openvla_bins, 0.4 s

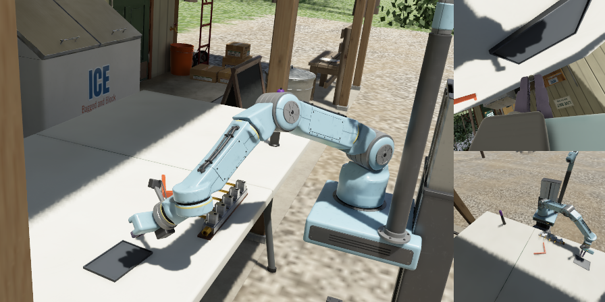R -212 199 1241, -71 49 51, -59 0 -81, 8. Base. Camera 720, 9 -93 -36

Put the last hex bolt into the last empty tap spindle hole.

148 105 146 78 178 158 1 128 128 128
